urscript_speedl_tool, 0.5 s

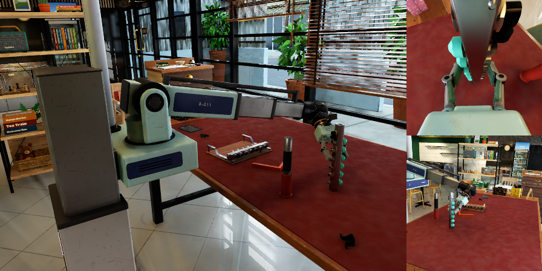R 484 455 1079, 10 57 -81, -99 0 -12, 54. Base. Camera 593, -1 31 95, 100 4 0

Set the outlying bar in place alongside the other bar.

speedl(in_tool([0.013, -0.001, -0.009, 0.00, 0.00, 0.00]), a=5)
rq_move(137)
set_base([0.000, 0.000, 0.000])
